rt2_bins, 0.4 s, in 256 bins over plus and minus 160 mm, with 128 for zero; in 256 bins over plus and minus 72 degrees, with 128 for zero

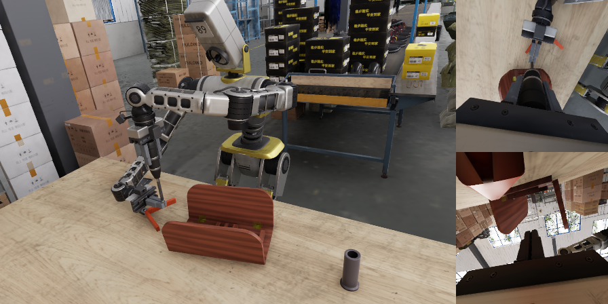R 490 -55 856, -3 100 0, -100 -3 0, 2. L 490 -47 1039, 0 0 -100, -100 -2 0, 37. Base. Camera 1087 664 1462, -74 -52 -43, -53 84 -10

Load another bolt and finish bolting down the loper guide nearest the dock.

0 129 128 139 128 128 128 243 128 128 128 128 128 128 255 128 128 128
